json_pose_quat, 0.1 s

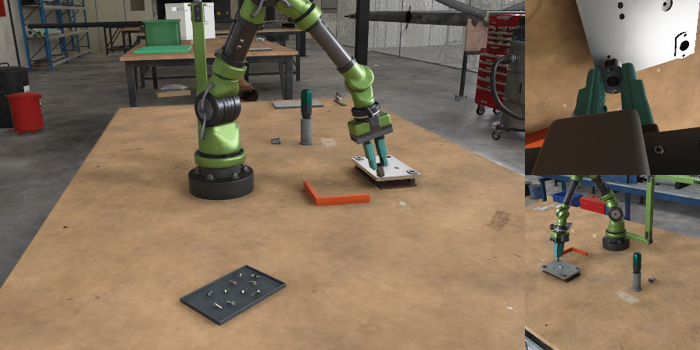R 394 -75 828, 28 1 -96, 96 3 28, 19. Camera -70 -1216 1199, 14 94 -32, 99 -15 -2
{"arm": {"position": [0.394, -0.075, 0.828], "rotation": [0.096, 0.688, 0.712, 0.103], "gripper": 0.019}}

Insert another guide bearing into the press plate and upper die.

{"arm": {"position": [0.393, -0.074, 0.827], "rotation": [0.091, 0.689, 0.713, 0.097], "gripper": 0.000}}
